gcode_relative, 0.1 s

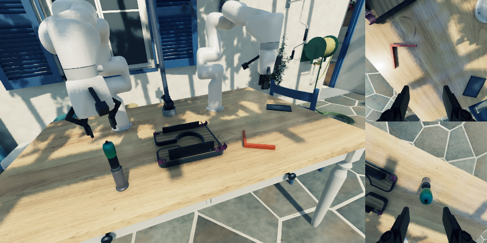R 572 -314 263, 1 1 -100, 41 -91 0, 60. L 429 399 260, -1 0 -100, -87 50 1, 60. Camera 1072 -184 487, -86 22 -46, 29 95 -8

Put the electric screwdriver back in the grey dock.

T1 G91 G1 X-0.4 Y0.2 Z0.8
